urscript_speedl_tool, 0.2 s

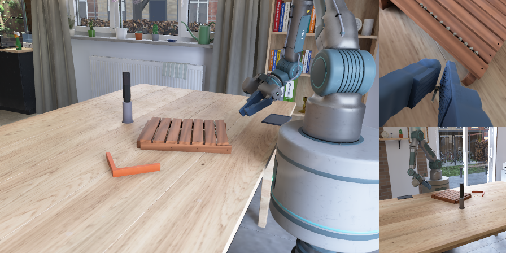R 214 320 1148, -70 64 -32, -45 -5 89, 5. Base. Camera 405, 1 32 95, 100 -3 0

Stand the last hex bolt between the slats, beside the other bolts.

speedl(in_tool([0.121, -0.079, 0.141, 1.12, 0.07, -0.64]), a=5)
rq_move(249)
set_base([0.000, 0.000, 0.00])
